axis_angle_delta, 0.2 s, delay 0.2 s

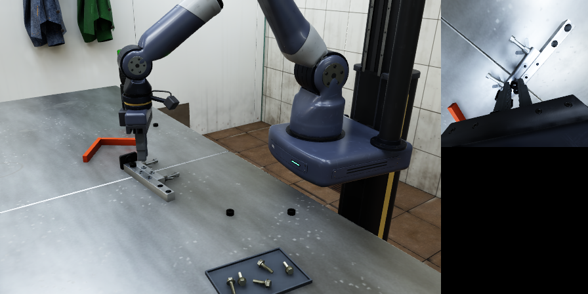R 547 -24 818, 0 0 -100, 34 94 0, 16. Base. Camera 716 884 1218, -35 -85 -39, -92 38 0

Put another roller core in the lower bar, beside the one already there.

position: 0.0 0.0 -0.4; rotation: -0.12 -0.59 0.80 0.2; gripper: 0.0
